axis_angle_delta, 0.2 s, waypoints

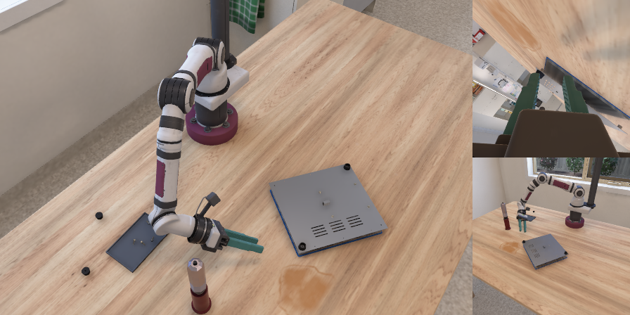R 385 -281 55, 69 54 -48, -73 45 -52, 29. Camera 638 -694 986, -39 50 -77, 78 62 1

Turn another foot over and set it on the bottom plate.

position: -3.9 -3.3 0.0; rotation: -0.91 -0.27 0.30 14.4
